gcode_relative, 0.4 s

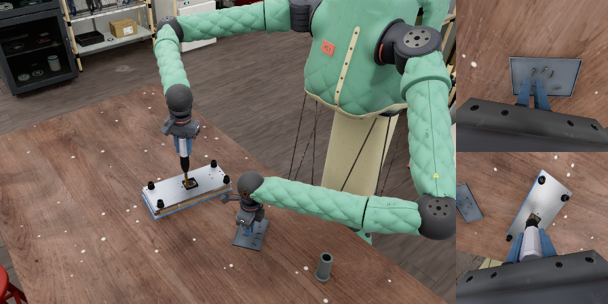R 732 -145 229, 0 0 -100, 58 -82 0, 29. L 675 149 37, 0 0 -100, -91 -42 0, 10. Base. Camera 1261 790 1061, -48 -62 -62, -79 61 0

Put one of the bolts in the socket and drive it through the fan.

T1 G91 G1 X-3.2 Y-0.9 Z-0.1 A0.0 B0.0 C0.0 S18.9
T2 G91 G1 X0.0 Y0.0 Z0.0 A0.0 B0.0 C0.0 S9.9
